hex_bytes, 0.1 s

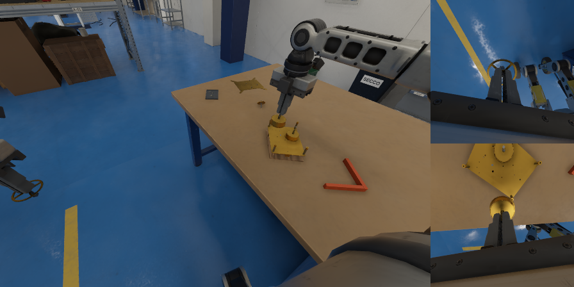R 221 299 454, 0 100 0, 64 0 -77, 4. L -410 306 177, 1 100 0, 100 -1 -6, 4. Base. Head -20 45. Camera 502, 0 71 71, 100 0 0

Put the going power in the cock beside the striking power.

84F7E88527FD7FD8E3FFF800800800800800800FFF800800800800800
